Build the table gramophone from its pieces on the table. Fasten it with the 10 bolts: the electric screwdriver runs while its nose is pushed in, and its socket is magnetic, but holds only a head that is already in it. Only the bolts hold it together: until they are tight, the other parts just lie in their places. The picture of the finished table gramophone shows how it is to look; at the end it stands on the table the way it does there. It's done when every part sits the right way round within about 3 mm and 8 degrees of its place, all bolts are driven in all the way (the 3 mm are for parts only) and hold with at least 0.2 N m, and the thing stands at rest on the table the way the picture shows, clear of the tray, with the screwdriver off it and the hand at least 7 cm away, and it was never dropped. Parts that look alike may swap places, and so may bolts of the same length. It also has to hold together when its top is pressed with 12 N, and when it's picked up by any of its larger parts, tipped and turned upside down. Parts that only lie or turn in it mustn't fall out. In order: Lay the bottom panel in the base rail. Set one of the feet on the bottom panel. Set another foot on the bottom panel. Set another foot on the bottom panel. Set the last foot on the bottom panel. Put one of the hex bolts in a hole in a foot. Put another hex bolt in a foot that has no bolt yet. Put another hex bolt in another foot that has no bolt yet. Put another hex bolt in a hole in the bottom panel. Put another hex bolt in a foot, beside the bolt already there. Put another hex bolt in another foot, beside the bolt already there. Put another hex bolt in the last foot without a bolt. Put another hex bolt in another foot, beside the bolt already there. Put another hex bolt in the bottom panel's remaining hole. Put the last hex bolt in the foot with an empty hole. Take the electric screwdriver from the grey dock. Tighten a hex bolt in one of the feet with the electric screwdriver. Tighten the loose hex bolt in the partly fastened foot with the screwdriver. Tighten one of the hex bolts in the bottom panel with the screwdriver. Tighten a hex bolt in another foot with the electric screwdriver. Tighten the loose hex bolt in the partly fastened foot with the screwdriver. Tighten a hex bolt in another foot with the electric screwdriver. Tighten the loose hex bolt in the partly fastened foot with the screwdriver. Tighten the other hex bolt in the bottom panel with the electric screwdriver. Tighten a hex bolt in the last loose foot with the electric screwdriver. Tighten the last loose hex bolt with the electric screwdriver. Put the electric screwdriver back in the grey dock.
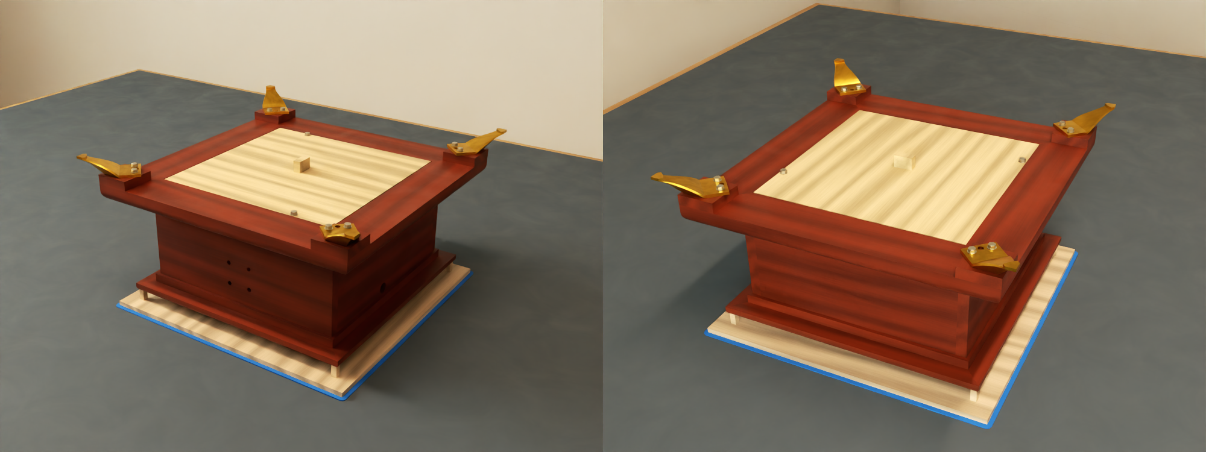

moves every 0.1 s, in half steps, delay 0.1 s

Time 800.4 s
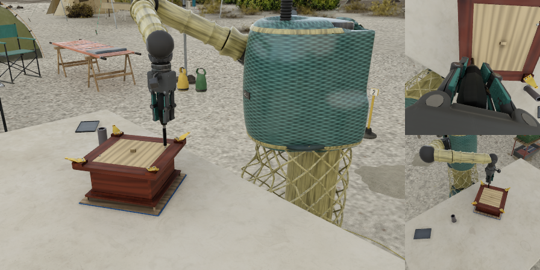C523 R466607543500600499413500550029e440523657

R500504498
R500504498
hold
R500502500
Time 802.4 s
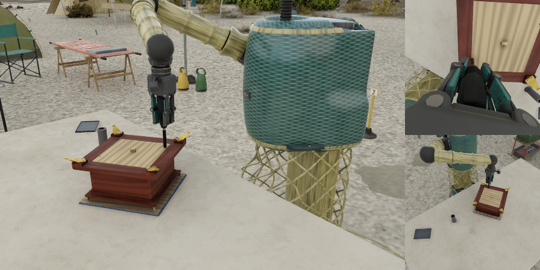C523 R466610543500600499413500550029e440524657

hold
R500508500
hold
hold
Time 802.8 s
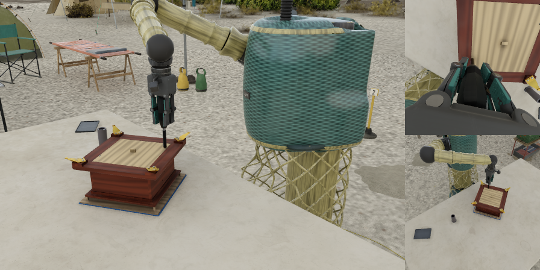C523 R466610543500600499413500550029e440524657

R500510500
hold
hold
hold
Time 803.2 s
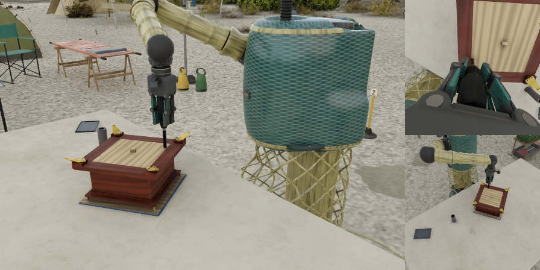C523 R466610543500600499413500550029e440524657

hold
hold
hold
hold
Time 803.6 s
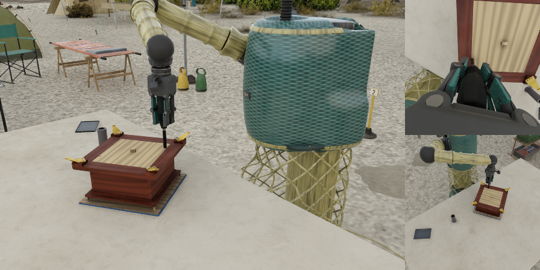C523 R466610543500600499413500550029e440524657

hold
hold
R500508498
hold
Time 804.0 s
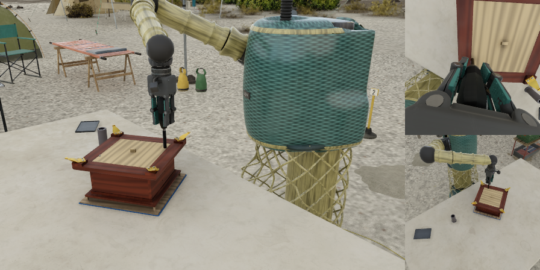C523 R466610543500600499413500550029e440524657

R500510500
hold
hold
hold
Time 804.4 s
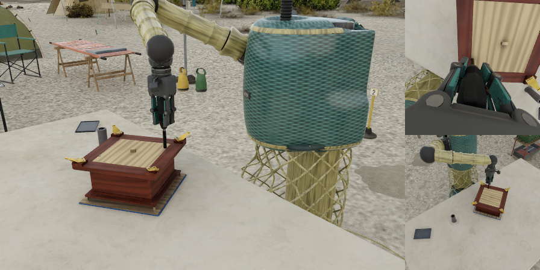C523 R466610543500600499413500550029e440524657

R500508498
hold
R500508498
Re494512502
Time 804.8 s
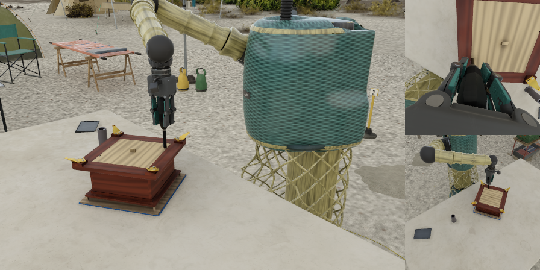C523 R466610543500600500413500550029e440524656

hold
hold
hold
R500510500
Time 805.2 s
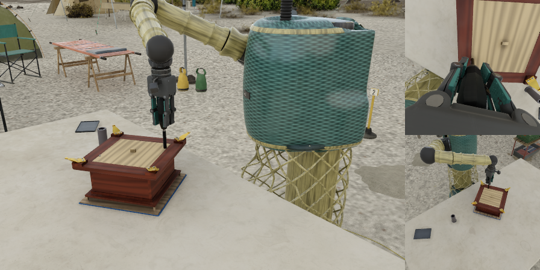C523 R466610543500600500413500550029e439525656

hold
hold
hold
hold
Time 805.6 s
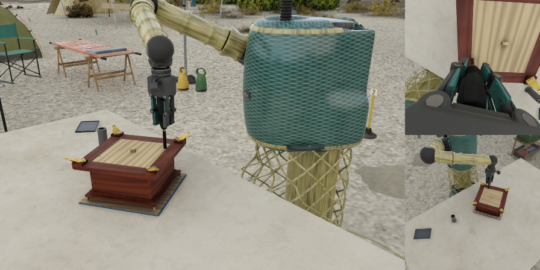C523 R466611543500600499413500550029e439525657

hold
R500510498
hold
hold
